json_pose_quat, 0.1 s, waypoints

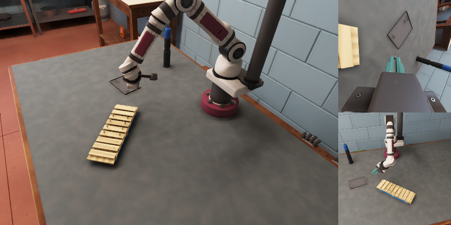R 315 -218 91, -35 -58 -74, -48 -57 67, 6. Camera 667 580 685, -42 -63 -66, -85 53 4
{"arm": {"position": [0.315, -0.218, 0.091], "rotation": [0.353, 0.883, -0.301, -0.078], "gripper": 0.006}}

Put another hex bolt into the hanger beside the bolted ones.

{"arm": {"position": [0.348, -0.203, 0.091], "rotation": [0.416, 0.900, -0.016, -0.127], "gripper": 0.000}}
